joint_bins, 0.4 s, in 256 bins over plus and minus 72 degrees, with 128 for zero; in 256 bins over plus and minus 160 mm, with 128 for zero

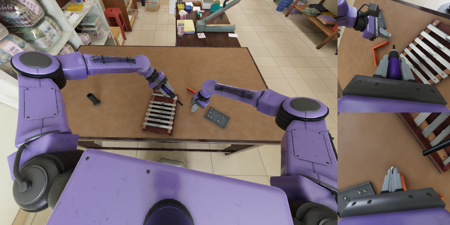R joints 87 25 64 78 -53 -68 96, 526 -81 39, -11 21 -97, 53 84 12, 2. L joints 106 41 54 92 -23 -51 63, 535 92 168, -1 -63 -78, -51 67 -54, 31. Torso joints 762. Base. Camera 114 12 700, 47 9 -88, 19 -98 0

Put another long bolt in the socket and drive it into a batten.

132 120 119 129 124 143 190 0 126 128 128 127 127 129 127 57 135 128 128 128
